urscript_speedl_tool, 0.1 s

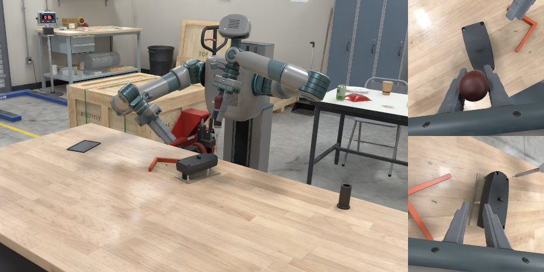R -124 593 1746, 66 75 -3, 58 -54 -61, 28. L 68 481 1722, -27 95 -18, -56 0 83, 33. Camera 730, 1 31 95, 100 -3 0

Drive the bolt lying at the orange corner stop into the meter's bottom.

speedl(in_tool([0.015, -0.042, 0.034, 0.69, -0.28, -1.06]), a=5) # right
rq_move(194) # right
speedl(in_tool([0.000, 0.000, 0.000, 0.00, 0.00, 0.00]), a=5) # left
rq_move(224) # left
